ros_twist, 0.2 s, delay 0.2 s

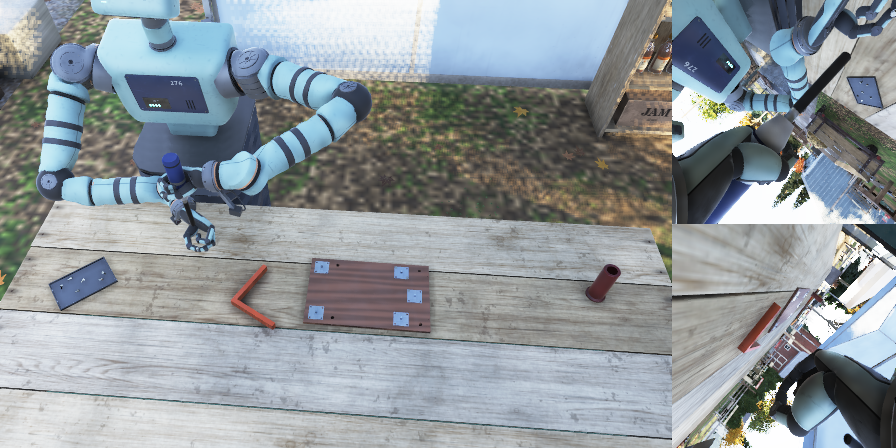R 463 121 869, 98 3 -18, -3 100 0, 0, tips 15 34 90, 16 44 91, 6 37 57. L 486 85 1098, 62 -78 -10, 78 61 13, 0, tips 31 -55 86, 17 -29 60, 5 -28 60. Base. Camera 1201 517 1905, -63 -5 -77, -7 100 0

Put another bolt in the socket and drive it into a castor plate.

right_twist: {linear: {x: 0.000, y: 0.000, z: 0.000}, angular: {x: 0.00, y: 0.00, z: 0.00}}
right_gripper: {position: 0.000}
right_thumb: {thumb_x: 0.000, thumb_y: 0.000, thumb_z: 0.000}
right_index: {index_x: 0.000, index_y: 0.000, index_z: 0.000}
right_middle: {middle_x: 0.000, middle_y: 0.000, middle_z: 0.000}
left_twist: {linear: {x: -0.002, y: 0.000, z: -0.011}, angular: {x: 0.00, y: 0.00, z: 0.00}}
left_gripper: {position: 0.000}
left_thumb: {thumb_x: 0.000, thumb_y: 0.000, thumb_z: 0.000}
left_index: {index_x: 0.000, index_y: 0.000, index_z: 0.000}
left_middle: {middle_x: -0.007, middle_y: 0.000, middle_z: 0.000}
cmd_vel: {linear: {x: 0.000, y: 0.000}, angular: {z: 0.00}}
